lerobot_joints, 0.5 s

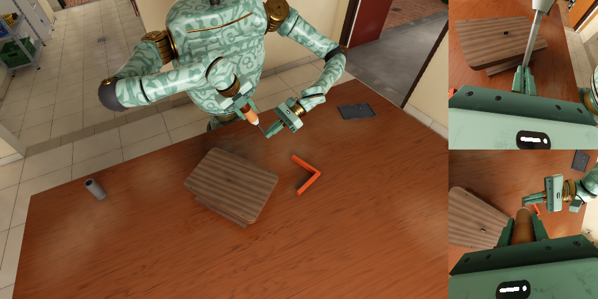R joints 103 37 -84 115 128 -85 102, 419 -46 307, -1 42 -91, 0 91 42, 34. L joints 53 45 -65 112 112 -51 145, 419 31 165, 0 -87 -50, -100 -1 0, 2. Torso joints 315. Base. Camera 988 -295 840, -64 17 -75, 37 92 -11
{"right_j1.pos": 103.1, "right_j2.pos": 37.4, "right_j3.pos": -84.3, "right_j4.pos": 115.2, "right_j5.pos": 127.9, "right_j6.pos": -85.1, "right_j7.pos": 102.1, "right_grip.pos": 31, "left_j1.pos": 52.9, "left_j2.pos": 45.2, "left_j3.pos": -64.9, "left_j4.pos": 111.5, "left_j5.pos": 112.2, "left_j6.pos": -51.1, "left_j7.pos": 145.5, "left_grip.pos": 1, "t1.pos": 315.1, "forward.pos": 0.0, "left.pos": 0.0, "turn_left.pos": 0.0}

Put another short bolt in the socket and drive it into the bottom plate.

{"right_j1.pos": 103.1, "right_j2.pos": 37.4, "right_j3.pos": -84.3, "right_j4.pos": 115.3, "right_j5.pos": 127.6, "right_j6.pos": -85.0, "right_j7.pos": 102.3, "right_grip.pos": 22, "left_j1.pos": 52.9, "left_j2.pos": 45.9, "left_j3.pos": -64.6, "left_j4.pos": 111.8, "left_j5.pos": 113.0, "left_j6.pos": -51.4, "left_j7.pos": 145.1, "left_grip.pos": 9, "t1.pos": 315.2, "forward.pos": 0.0, "left.pos": 0.1, "turn_left.pos": 0.0}
